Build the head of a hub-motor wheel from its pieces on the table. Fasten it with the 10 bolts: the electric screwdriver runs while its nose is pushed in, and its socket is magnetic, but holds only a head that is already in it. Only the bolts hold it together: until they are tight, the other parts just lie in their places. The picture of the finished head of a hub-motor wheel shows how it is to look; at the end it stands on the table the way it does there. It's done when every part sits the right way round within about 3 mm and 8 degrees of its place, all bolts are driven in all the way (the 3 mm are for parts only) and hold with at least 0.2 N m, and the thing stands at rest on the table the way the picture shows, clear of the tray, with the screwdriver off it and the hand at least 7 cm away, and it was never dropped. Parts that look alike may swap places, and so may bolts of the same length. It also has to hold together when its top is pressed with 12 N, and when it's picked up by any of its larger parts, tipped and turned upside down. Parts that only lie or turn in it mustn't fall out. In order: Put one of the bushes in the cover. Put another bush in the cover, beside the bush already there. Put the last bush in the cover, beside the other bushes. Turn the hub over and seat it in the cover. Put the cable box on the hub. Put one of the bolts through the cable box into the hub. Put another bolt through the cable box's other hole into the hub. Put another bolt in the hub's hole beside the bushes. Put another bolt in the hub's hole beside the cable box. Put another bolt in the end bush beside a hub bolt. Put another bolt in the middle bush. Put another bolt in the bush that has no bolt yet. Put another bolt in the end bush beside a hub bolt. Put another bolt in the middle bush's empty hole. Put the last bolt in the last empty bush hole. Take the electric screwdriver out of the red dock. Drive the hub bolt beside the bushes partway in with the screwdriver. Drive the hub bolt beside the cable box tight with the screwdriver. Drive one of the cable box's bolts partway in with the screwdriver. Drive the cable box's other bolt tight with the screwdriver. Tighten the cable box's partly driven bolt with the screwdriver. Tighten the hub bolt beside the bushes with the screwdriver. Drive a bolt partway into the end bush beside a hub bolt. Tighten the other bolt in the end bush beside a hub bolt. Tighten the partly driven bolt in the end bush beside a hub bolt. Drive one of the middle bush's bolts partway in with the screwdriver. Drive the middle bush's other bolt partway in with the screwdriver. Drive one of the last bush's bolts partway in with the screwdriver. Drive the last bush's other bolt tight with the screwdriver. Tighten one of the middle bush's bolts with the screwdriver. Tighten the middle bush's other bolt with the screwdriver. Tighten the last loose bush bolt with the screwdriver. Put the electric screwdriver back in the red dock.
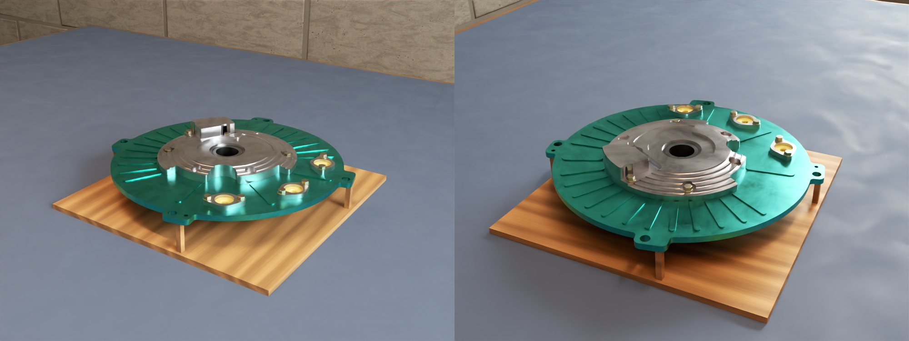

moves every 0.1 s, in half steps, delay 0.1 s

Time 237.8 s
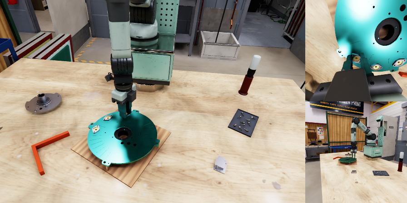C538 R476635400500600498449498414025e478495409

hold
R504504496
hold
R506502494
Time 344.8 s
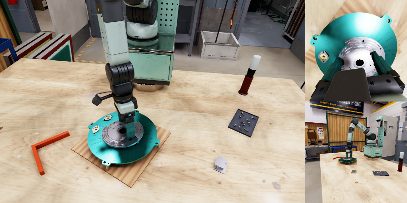C538 R479633378505599490540488409090e469497409

R502502506
hold
R506502508
R508502506
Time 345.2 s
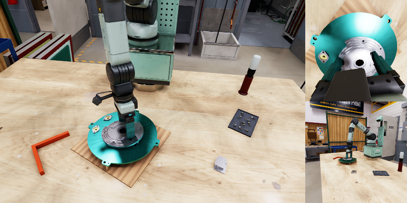C538 R479633378504599489540488409090e470497409

R508502504
R506502502
R504502500
R504502502
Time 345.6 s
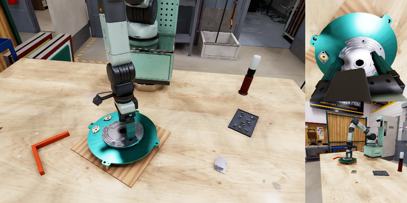C538 R479633378504599490540489409090e471497409

hold
R502500500
hold
hold
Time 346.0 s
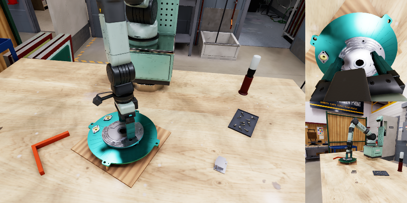C538 R479633378504599490540490409090e470497409

R500502498
hold
R500500496
hold
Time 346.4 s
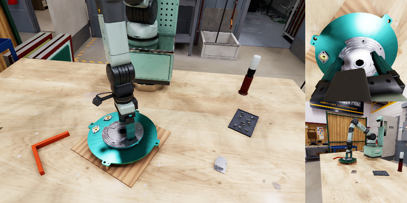C538 R479633378504600491540490409090e470497409

hold
hold
R500500494
hold
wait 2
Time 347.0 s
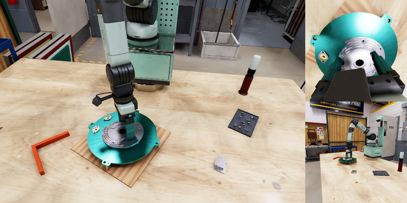C538 R479633377504600491540490409090e469498409

hold
Re468508504
hold
hold
hold
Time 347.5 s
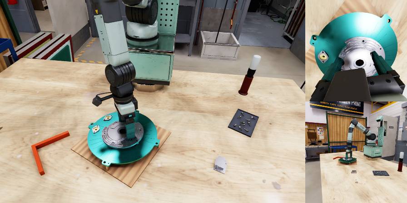C538 R479633377504600491540490409090e465498410

hold
hold
hold
hold
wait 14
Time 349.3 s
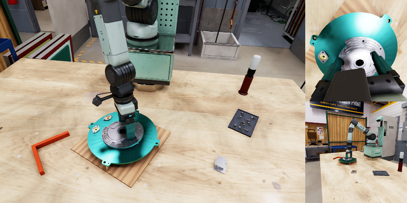C538 R479633377504600491540490409090e465498410

hold
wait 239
R500498494496502498500
R500498494498506498500
R500496494500508500500
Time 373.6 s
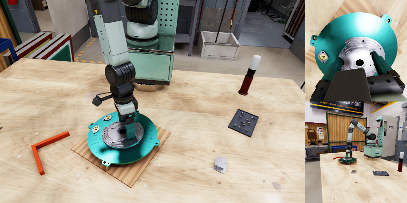C538 R479633377504600491539490409090e465498410

R500496494500508502500
R500496494500508502500
R500496500498500500500
R498498498
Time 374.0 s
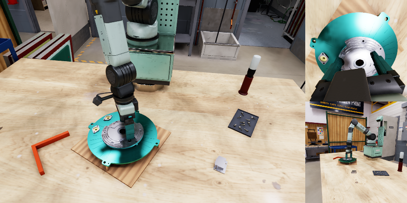C538 R479633377503600492534492406090e465499409

hold
hold
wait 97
R498498496500502500500
R498496496500506502500
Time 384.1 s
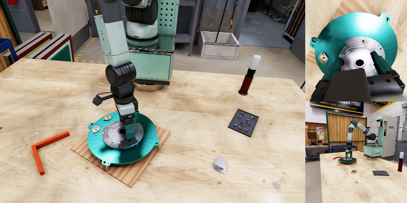C538 R479633377504600492536491407090e465498410

R498496494500508502500
R498494496500506502500
R498494496500506502500
R500494496500506502500
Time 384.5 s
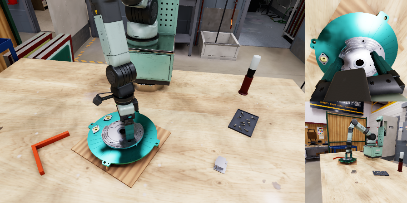C538 R479633377503600493532493406090e464499409

R500494496500506502500
R500492496500506502500
R500492496500506502500
hold
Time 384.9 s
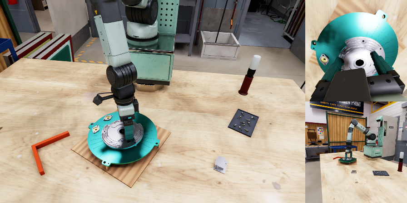C538 R479633376502600495528495404090e464499409

R500494498498500502500
hold
hold
R500496498
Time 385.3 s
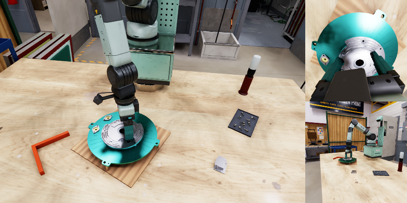C538 R480632376501600496526496404090e464499409

hold
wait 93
R498494500500500502500
R498494502
R500496502500500502500
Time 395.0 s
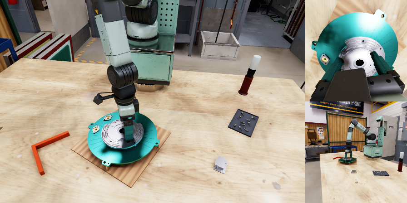C538 R479632376501600496526496404090e465499409

hold
hold
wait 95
R498496502
hold
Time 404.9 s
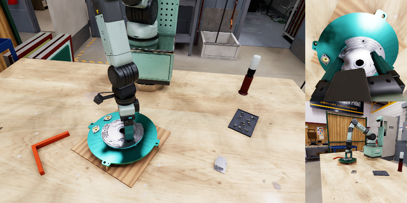C538 R480632377500600497526497404090e465499409

R498498500
R500498500
R500500500
hold
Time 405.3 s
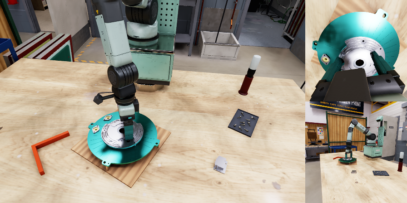C538 R479632377500600497526497404090e465499409

R500500500
R500500500
R500500500
R500500498
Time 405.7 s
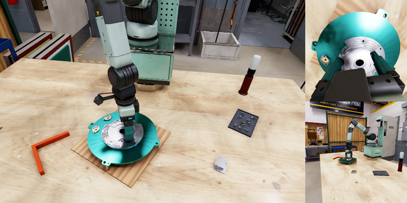C538 R479633377500600496526496404090e465499409

hold
R500498500
R500498500
R500500500
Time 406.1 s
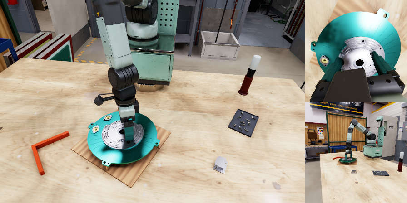C538 R480634377500600496526497404090e466500408

R500500500
R500502500
hold
R500496500
hold
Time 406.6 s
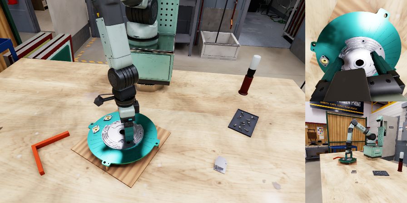C538 R479634377500600497526497404090e466500408

hold
hold
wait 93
R500496500500500500514
R500500500
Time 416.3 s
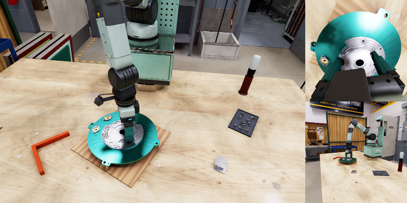C538 R479634377500600496526497404090e466500408

hold
hold
hold
hold
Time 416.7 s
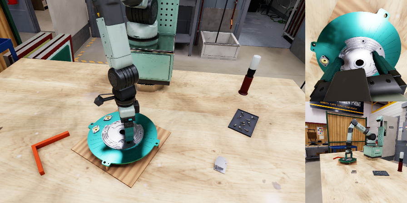C538 R480634377500600496526497404094e466500408

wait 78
R500488500
R500474500500500500490
R516458495500504500500
R539448488500508500500
